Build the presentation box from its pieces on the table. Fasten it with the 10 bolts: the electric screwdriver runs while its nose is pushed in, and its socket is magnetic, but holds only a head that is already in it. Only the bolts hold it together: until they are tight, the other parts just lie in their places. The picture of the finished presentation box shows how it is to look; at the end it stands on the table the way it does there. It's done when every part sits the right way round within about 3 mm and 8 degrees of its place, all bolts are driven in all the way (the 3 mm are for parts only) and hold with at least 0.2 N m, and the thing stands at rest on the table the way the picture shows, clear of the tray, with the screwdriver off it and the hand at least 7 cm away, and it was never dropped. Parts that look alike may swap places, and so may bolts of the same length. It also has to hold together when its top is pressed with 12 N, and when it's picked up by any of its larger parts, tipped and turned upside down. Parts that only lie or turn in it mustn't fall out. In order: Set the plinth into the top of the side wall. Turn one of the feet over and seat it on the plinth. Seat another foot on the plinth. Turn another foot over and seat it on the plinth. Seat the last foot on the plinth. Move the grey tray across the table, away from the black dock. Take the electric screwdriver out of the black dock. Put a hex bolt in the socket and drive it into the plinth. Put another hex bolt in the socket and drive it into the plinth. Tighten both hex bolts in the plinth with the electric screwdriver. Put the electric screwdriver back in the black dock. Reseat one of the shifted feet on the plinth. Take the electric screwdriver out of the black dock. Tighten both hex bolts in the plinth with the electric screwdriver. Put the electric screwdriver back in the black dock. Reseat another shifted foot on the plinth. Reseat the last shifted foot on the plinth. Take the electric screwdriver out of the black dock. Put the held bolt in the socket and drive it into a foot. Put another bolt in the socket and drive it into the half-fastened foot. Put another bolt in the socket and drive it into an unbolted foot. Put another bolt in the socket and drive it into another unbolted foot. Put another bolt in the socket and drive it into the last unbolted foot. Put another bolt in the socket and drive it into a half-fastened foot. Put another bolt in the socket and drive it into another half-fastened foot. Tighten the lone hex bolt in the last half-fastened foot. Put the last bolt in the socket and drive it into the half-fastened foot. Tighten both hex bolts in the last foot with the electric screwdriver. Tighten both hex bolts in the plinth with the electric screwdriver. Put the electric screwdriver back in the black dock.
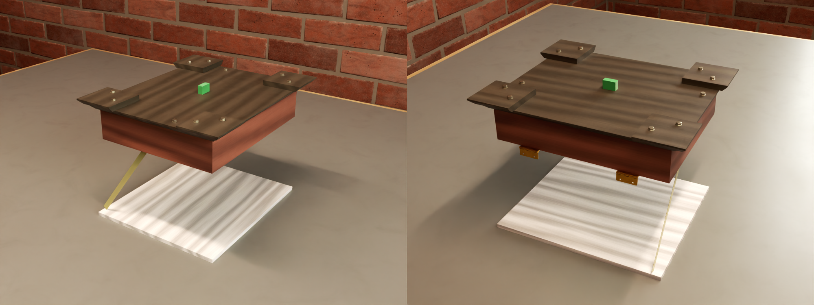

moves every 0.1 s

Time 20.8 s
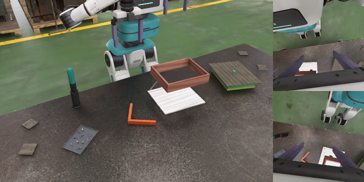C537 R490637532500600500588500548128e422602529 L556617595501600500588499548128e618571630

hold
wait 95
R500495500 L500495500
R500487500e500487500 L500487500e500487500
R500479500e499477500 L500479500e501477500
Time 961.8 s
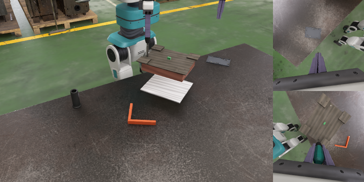C537 R514626535500600500492500400027e440571526 L635640637500600501401500515002e621593707

R500501501500526500500
R500501501500527501500
R500501501501527501500
R499501501501527500500
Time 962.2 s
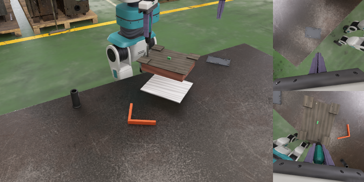C537 R514626535500600500453500412027e440569526 L635640637500600501401500515002e621593707

R499501501500527500500
R500502501501527501500e500496501
R501502500501527501500
R501501501501527501500
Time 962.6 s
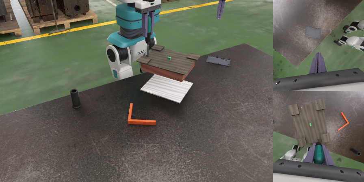C537 R514627536500600500421500438027e440568527 L635640637500600501401500515002e621593707

R500501501500527500500
R500501502500527500500
R500501501501524500500
R500500500501520501500
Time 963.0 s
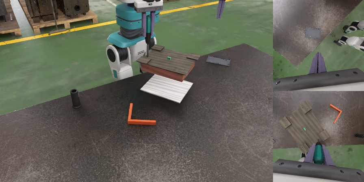C537 R514627536501600499403500474027e440568527 L635640637500600501401500515002e621593707

R499500500501512501500
hold
hold
R499500501
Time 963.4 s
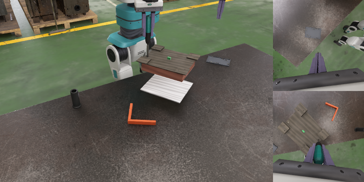C537 R514627536501600500401501484027e440567527 L635640637500600501401500515002e621593707

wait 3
R499501501
hold
R499502500
hold
hold
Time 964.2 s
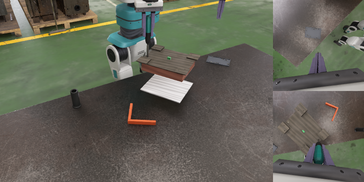C537 R514627536501600500401501484027e440568527 L635640637500600501401500515002e621593707

hold
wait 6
R499502501500492501500
R499502501500475501500e500500500
R499502500501462501500
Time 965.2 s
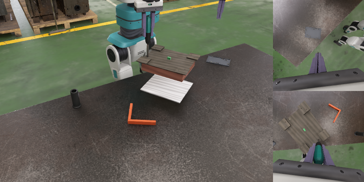C537 R514627536501600499405500468027e440568527 L635640637500600501401500515002e621593707

R499502500501457501500
R498502500501456501500
R498502500501456500500e499503499
R499502500501457501500
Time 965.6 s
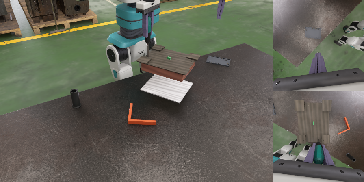C537 R514627535501600499445500417027e440569526 L635640637500600501401500515002e621593707

R499502499501457501500
R499503499501456501500
R499503499501456501500
R500503499500457501500e501502500
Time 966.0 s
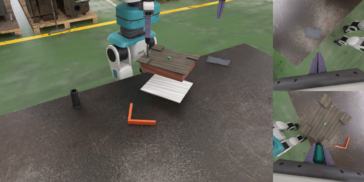C537 R514627535500600500507500400027e440571526 L635640637500600501401500515002e621593707

R500503499500457501500
R500502499500456500500
R500502499501456500500
R500502499501457501500e501502499
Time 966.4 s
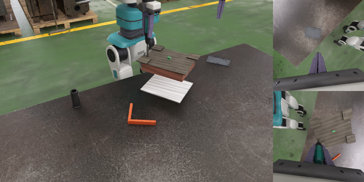C537 R514627535500600500567499426027e440572526 L635640637500600501401500515002e621594707

R501503500500457501500
R501503500500456500500
R501503500500456500500
R501503500501457500500e502502499
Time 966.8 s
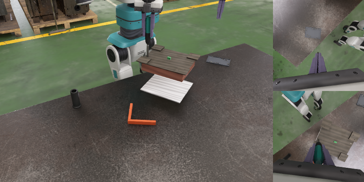C537 R515627535500600499598500482027e441574525 L635640637500600501401500515002e621594707

R502503500501457501500 L500500500
R502503500500456500500
R501503501500456500500
R501502501501457500500
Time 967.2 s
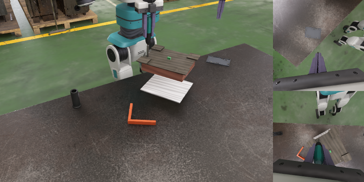C537 R515627535500600499589500546027e442575525 L635640637500600501401500515002e621593707

R501502501501457500500e501502500
R501503501500456500500
R501502501500456500500
R501501500501465500500
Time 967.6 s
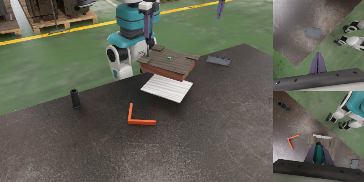C537 R515627535500600499542501591027e443576525 L635640637500600501401500515002e621593707

R500501500501482500500
R500500500
hold
hold
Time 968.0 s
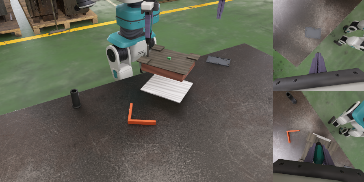C537 R515627535500600500528500596027e443576525 L635640637500600501401500515002e621593707

hold
hold
R500501500
hold
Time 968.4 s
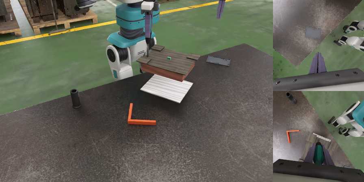C537 R515627535500600500528500596027e443576525 L635640637500600501401500515002e621593707

R500500500
hold
hold
hold
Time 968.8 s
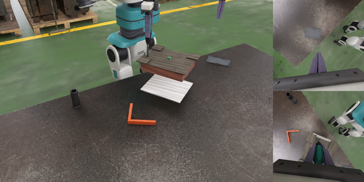C537 R515627535500600500528500596027e443576525 L635640637500600501401500515002e621593707

hold
hold
hold
R500500500
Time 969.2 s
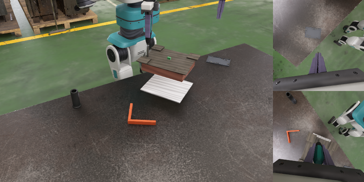C537 R515627535500600500528500596027e443576525 L635640637500600501401500515002e621593707

hold
hold
hold
hold
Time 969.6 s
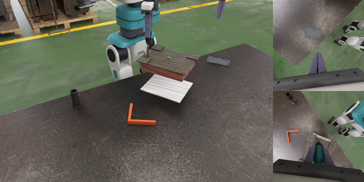C537 R515627535500600500528500596027e443576525 L635640637500600501401500515002e621593707

hold
hold
hold
hold
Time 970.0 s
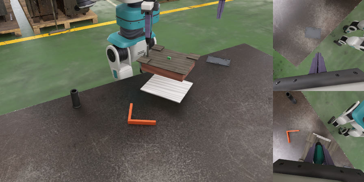C537 R515627535500600500528500596027e443576525 L635640637500600501401500515002e621593707

hold
hold
hold
R500500500
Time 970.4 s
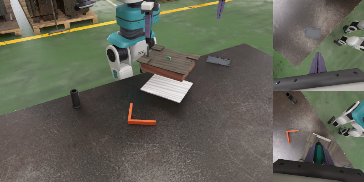C537 R515627535500600500528500596027e443576525 L635640637500600501401500515002e621593707

hold
hold
hold
hold
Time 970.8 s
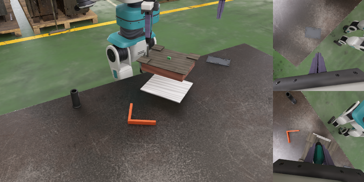C537 R515627535500600500528500596027e443576525 L635640637500600501401500515002e621593707

hold
hold
hold
hold
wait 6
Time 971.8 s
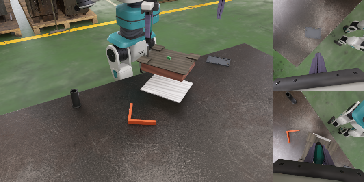C537 R515627535500600500528500596027e443576525 L635640637500600501401500515002e621593707

hold
hold
hold
hold
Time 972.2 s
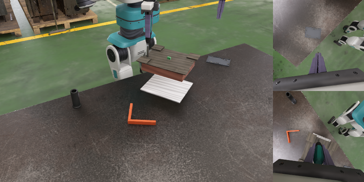C537 R515627535500600500528500596027e443576525 L635640637500600501401500515002e621593707

hold
hold
hold
hold
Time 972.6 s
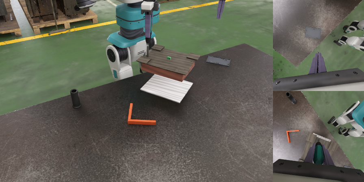C537 R515627535500600500528500596027e443576525 L635640637500600501401500515002e621593707

hold
hold
hold
hold
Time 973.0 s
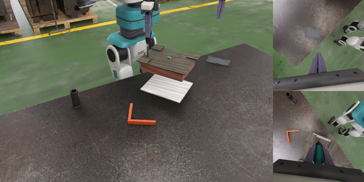C537 R515627535500600500528500596027e443576525 L635640637500600501401500515002e621593707

hold
hold
hold
hold
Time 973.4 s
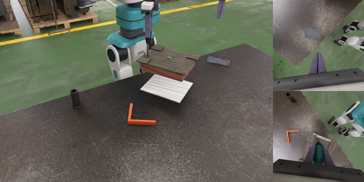C537 R515627535500600500528500596027e443576525 L635640637500600501401500515002e621593707

hold
hold
hold
hold
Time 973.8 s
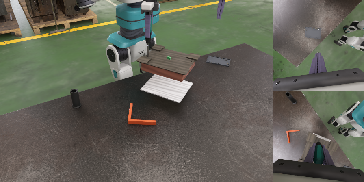C537 R515627535500600500528500596027e443576525 L635640637500600501401500515002e621593707

hold
hold
hold
hold
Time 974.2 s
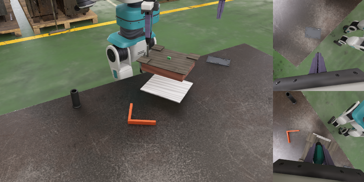C537 R515627535500600500528500596027e443576525 L635640637500600501401500515002e621593707

hold
hold
hold
hold
